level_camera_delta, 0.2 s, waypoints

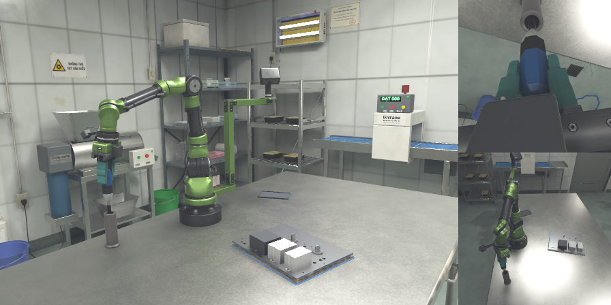R -405 268 1076, -14 99 3, -19 0 -98, 30. Camera 1259, 0 18 98, 100 2 0

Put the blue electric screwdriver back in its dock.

R500540500499500501470
